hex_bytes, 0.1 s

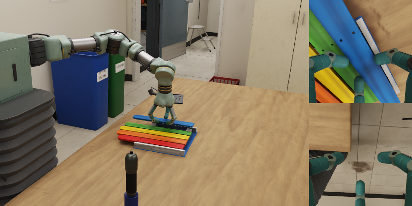R -431 371 629, 0 100 1, -75 1 -66, 64, tips 0 -39 142, 35 20 142, -35 20 142. L 57 615 1467, 1 100 10, 31 -10 95, 43, tips 0 32 134, 23 -16 132, -23 -16 132. Base. Camera 1421, 1 34 94, 100 -2 0

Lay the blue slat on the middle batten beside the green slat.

8008008008008008008CD8008008008008008008008008008067FC807817814803CD0800800800800800800800800800800800800
